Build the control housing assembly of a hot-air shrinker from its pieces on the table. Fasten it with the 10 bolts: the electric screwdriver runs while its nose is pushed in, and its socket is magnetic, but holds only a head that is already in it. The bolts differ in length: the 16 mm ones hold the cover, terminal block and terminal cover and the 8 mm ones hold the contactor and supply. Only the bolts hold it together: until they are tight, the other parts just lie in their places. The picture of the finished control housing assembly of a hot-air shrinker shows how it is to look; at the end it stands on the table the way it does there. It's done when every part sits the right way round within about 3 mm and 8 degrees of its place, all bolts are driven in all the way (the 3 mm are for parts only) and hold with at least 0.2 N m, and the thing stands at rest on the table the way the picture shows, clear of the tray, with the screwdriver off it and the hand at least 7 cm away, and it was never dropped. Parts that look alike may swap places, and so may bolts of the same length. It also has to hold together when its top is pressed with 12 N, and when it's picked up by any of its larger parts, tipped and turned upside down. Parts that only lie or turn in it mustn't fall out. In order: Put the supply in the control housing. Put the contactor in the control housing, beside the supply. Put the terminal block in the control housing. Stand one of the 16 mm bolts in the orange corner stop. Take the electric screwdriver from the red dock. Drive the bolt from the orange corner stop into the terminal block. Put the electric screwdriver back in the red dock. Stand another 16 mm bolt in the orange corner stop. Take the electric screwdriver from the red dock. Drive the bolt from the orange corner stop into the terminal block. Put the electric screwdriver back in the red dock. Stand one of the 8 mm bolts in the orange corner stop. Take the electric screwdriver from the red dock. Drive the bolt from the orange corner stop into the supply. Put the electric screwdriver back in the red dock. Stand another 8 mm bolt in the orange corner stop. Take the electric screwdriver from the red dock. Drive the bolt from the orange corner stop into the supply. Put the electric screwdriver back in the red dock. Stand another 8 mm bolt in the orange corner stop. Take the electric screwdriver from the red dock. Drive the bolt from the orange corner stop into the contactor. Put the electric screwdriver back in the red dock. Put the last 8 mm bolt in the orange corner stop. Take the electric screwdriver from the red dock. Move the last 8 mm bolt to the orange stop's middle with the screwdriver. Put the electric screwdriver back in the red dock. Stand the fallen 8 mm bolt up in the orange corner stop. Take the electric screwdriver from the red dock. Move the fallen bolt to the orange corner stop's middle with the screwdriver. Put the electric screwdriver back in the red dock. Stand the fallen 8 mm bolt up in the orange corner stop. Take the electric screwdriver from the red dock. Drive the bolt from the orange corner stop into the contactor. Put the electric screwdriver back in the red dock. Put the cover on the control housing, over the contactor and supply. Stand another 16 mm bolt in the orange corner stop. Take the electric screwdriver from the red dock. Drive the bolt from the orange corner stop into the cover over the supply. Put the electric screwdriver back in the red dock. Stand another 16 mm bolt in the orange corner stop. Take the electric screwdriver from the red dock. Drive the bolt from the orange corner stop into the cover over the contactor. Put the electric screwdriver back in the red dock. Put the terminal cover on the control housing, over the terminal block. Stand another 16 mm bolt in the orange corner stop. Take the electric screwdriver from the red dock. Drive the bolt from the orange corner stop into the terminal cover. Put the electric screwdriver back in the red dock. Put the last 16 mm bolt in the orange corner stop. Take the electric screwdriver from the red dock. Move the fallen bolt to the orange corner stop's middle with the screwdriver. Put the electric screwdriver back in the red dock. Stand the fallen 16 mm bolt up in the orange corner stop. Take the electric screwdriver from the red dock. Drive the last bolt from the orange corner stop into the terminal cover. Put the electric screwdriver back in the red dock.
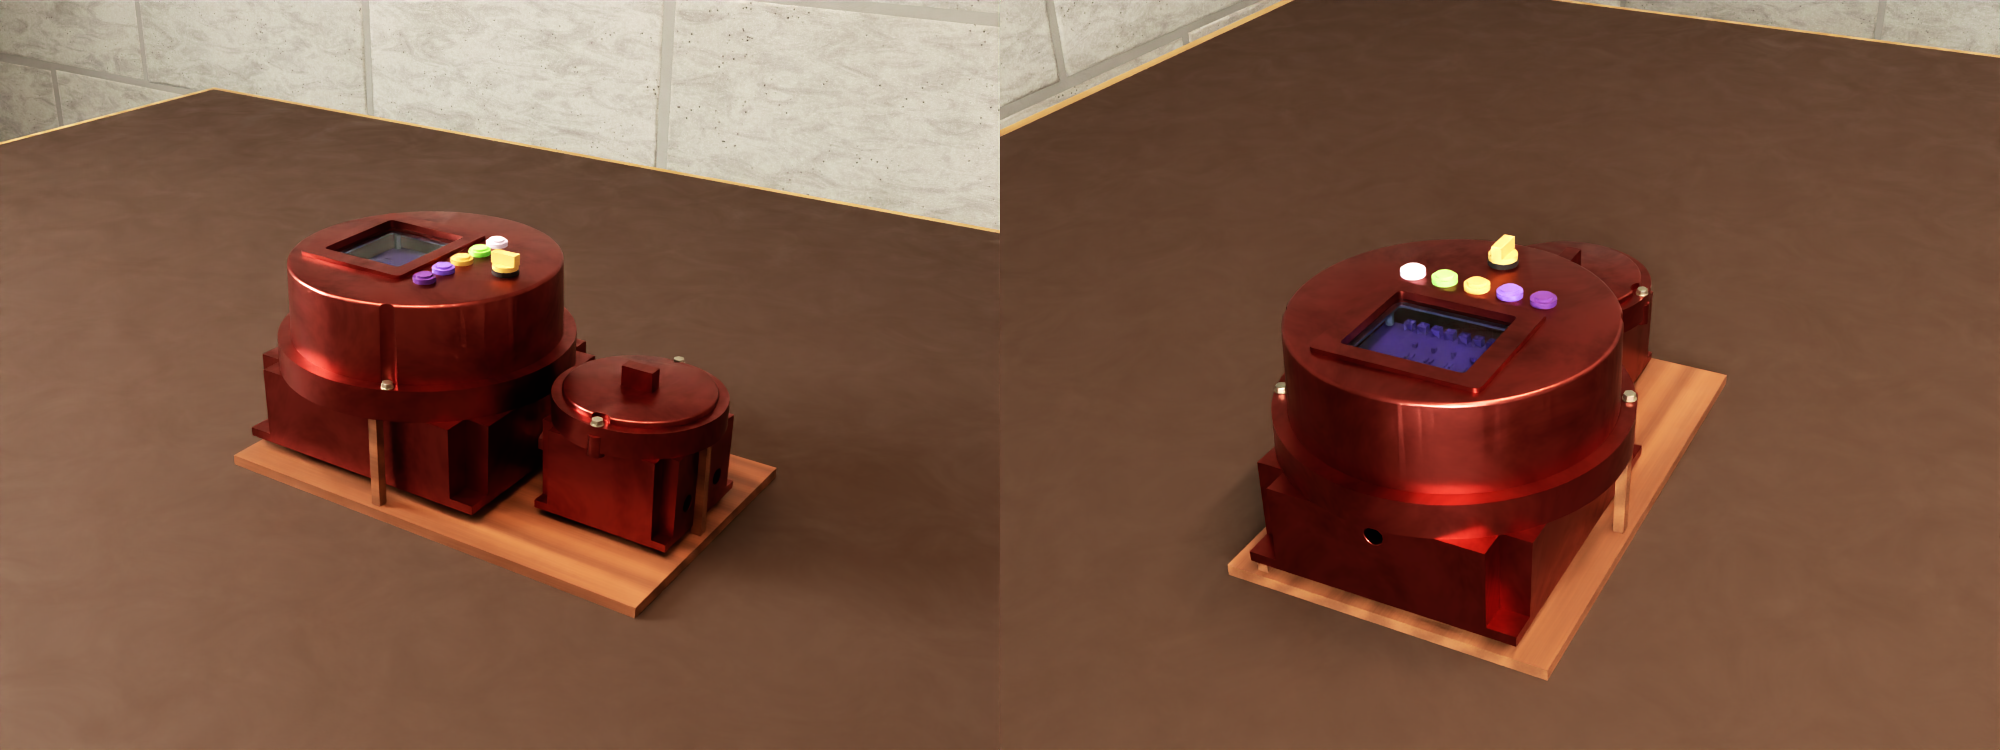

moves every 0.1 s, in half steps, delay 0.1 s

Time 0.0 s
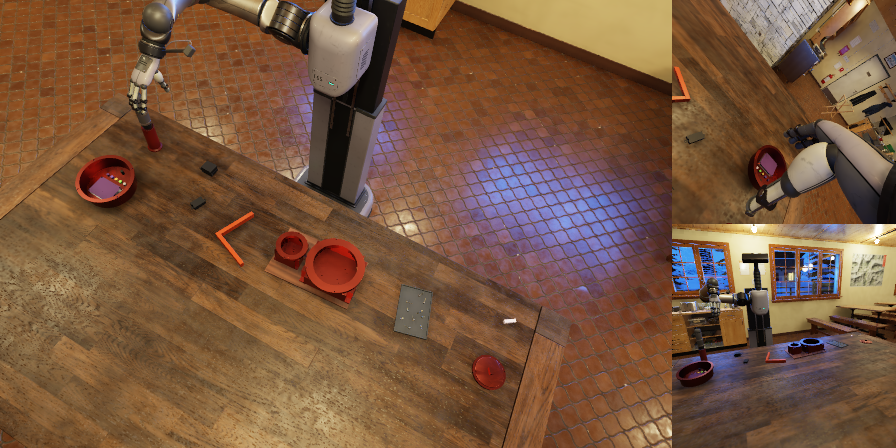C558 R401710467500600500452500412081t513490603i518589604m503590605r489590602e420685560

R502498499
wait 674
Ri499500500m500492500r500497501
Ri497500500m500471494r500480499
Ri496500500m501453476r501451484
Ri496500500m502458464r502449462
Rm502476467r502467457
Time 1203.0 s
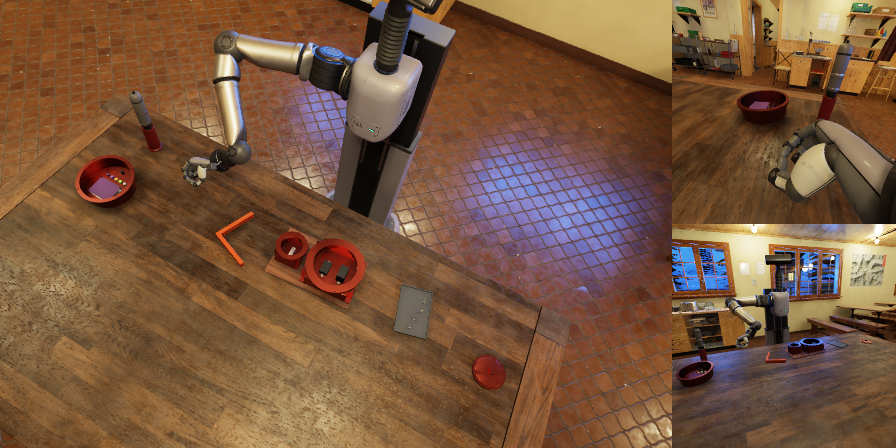C558 R418768440457575449423499564000t515532587i517543587m505536559r492534553e446698510

R561512450522464486500m500500501
R560510453523466488500
R561512455523466491500t500499501
R561510458524466492500e500492455
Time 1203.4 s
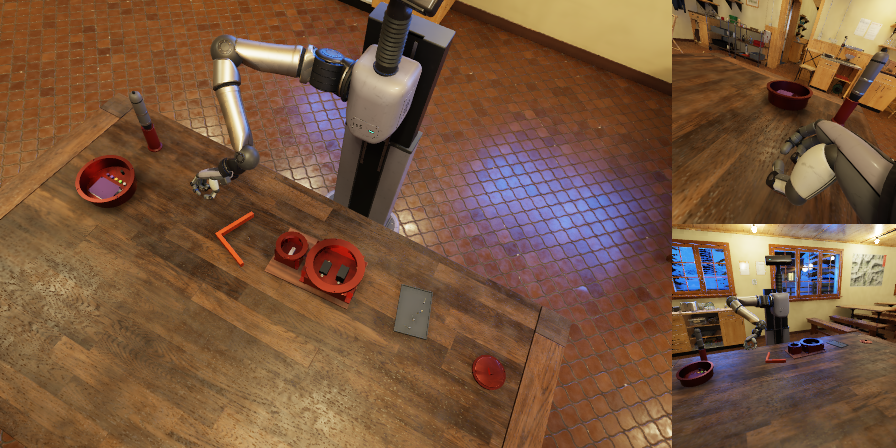C558 R429771431475584452411499545004t515528590i515552592m505536562r492534555e446696502

R560510460524466492500
R559510463525466494500
R558508464524464497500
R556508465524464497500
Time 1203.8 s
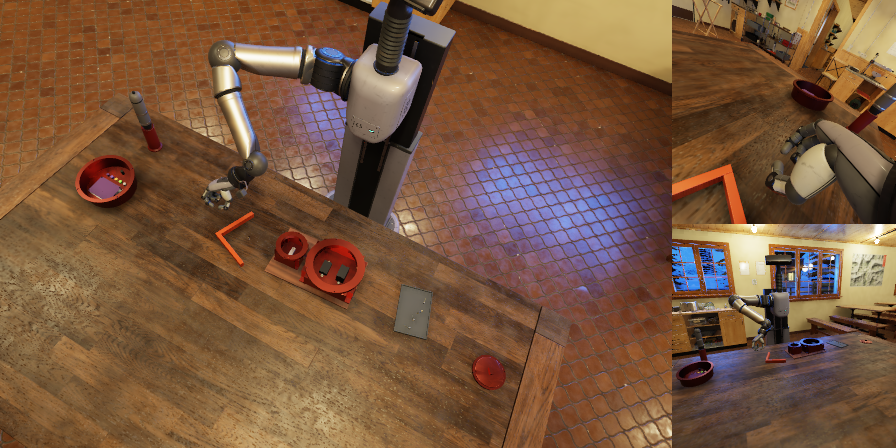C558 R440774424488592462403498525005t515527591i515552592m505536562r492534555e446694494

R554508469525466499500
R552510470525466499500
R550510471524466501500
R549510472525466503500e513496452
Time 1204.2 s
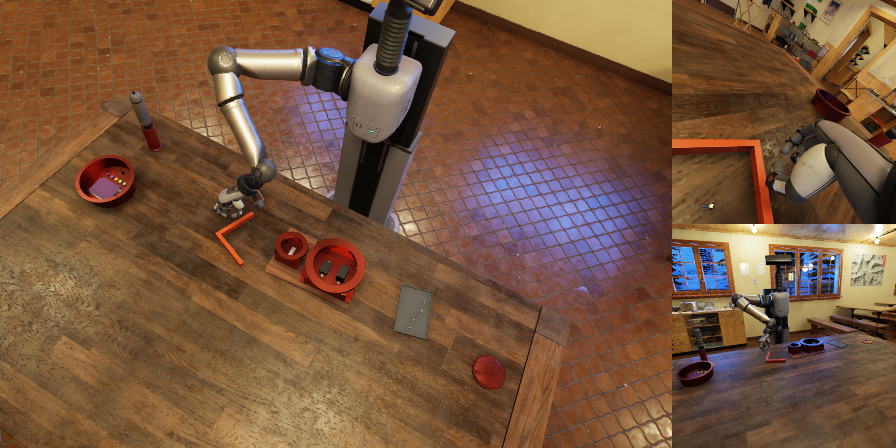C558 R449776418496597475400497503005t515527591i515552592m505536562r492534555e447692484

R547510473524466504500
R544510475524466504500
R540512477522466505500
R533518482518472506500
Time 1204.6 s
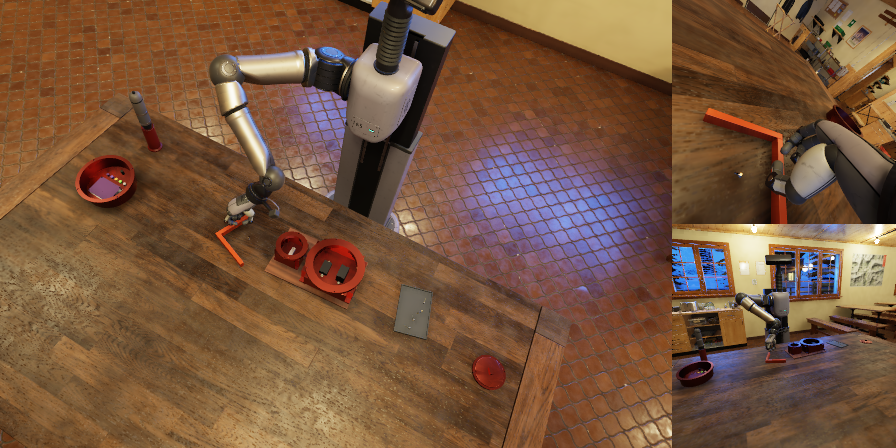C558 R457778414499599489402497481005t515527591i515552592m505536562r492534555e450691475

R525524487512480504500
R514532492508490502500
R507534496
R503526498
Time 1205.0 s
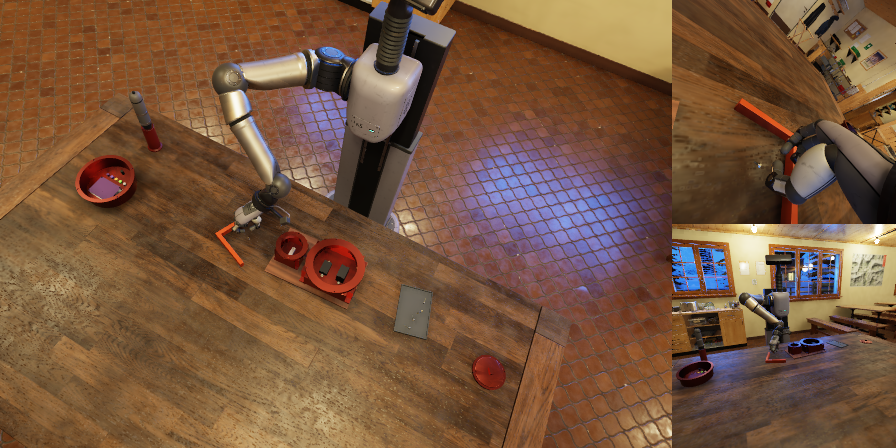C558 R462782411497600498406497467005t515527591i515552592m505536562r492534555e452692468

hold
hold
hold
hold
hold
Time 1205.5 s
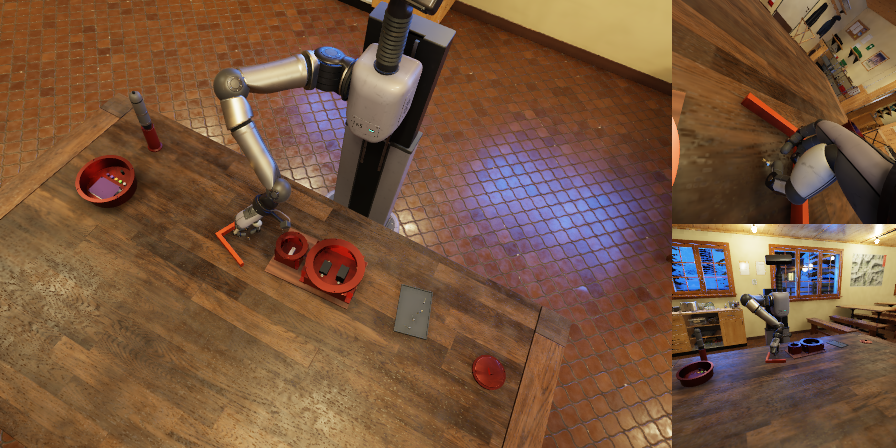C558 R462786411497600499406497467005t515527591i515552592m505536562r492534555e453694467

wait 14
R503500501
R504504500500498500500
R506508499
R505510497
R502512496500498500500
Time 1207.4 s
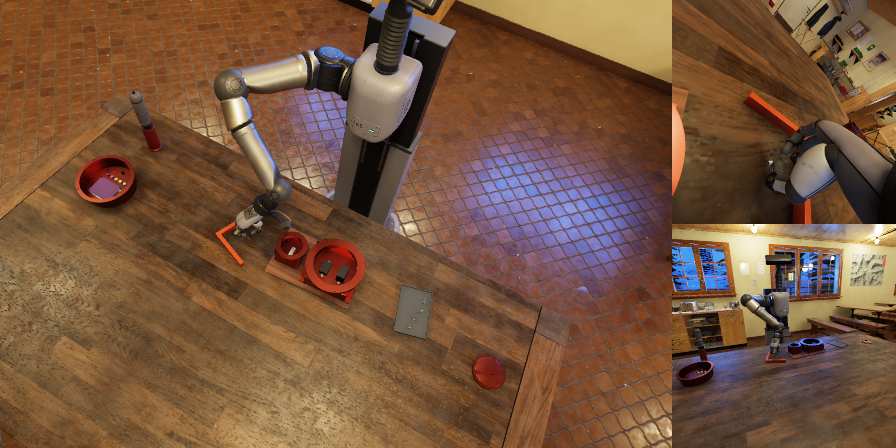C558 R462787411497600499406497466005t515527591i515552592m505536562r492534555e453694466

R502510496500496500500
R505510497
R504510500
R504510500
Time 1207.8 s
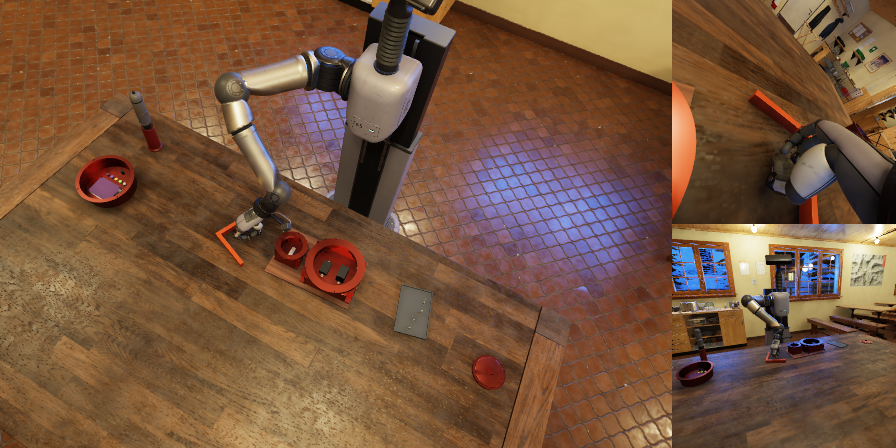C558 R463789410497600499406497465005t515527591i515552592m505536562r492534555e454695465

R503510501
R502508499
R500506500
R501504502
